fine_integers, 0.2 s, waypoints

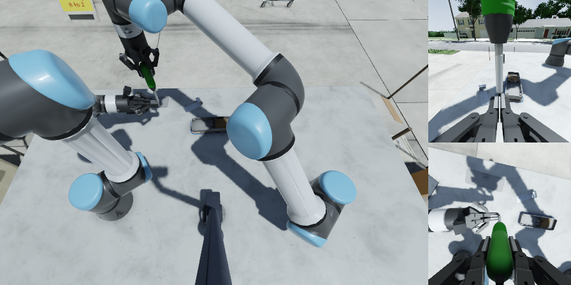R 469 240 343, -1 0 -100, 20 -98 0, 31. L 464 263 162, 19 -95 -24, -98 -19 0, 2. Camera -96 -1 845, 46 -1 -89, -2 -100 0
46910,24014,34300,31224,3123,-128,3128,46381,26321,16219,15415,-12693,12157,185

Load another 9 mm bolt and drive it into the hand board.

46710,24014,34300,31221,3122,-133,2143,46438,26400,16266,15406,-12687,12163,0
